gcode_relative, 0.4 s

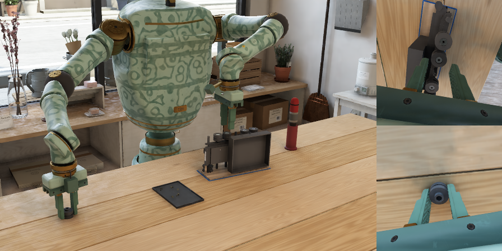R 487 -587 15, 0 0 -100, -12 99 0, 29. L 464 -14 164, 0 0 -100, -99 14 0, 37. Base. Camera 1655 -979 680, -78 53 -32, 56 83 1

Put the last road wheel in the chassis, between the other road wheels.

T1 G91 G1 X-2.2 Y7.6 Z20.1 A1.2 B-0.2 C0.0 S19.0
T2 G91 G1 X-6.9 Y9.4 Z11.9 A-10.9 B-0.1 C0.1 S36.9
